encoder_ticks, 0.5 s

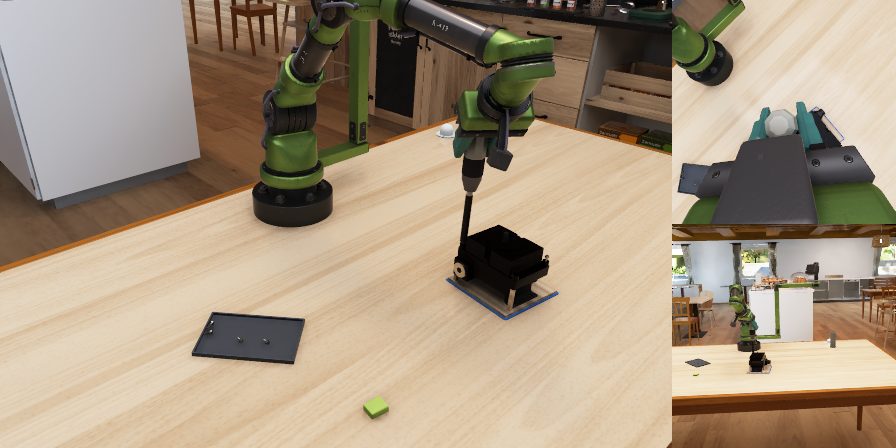R joints 15 38 21 68 -111 -140 97, 394 58 240, -54 39 -74, 60 80 -1, 35. Camera 875 -647 553, -66 58 -48, 66 75 0
2221,2475,2281,2820,786,453,3149,35

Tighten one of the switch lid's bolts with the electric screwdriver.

2222,2474,2278,2826,777,469,3129,0
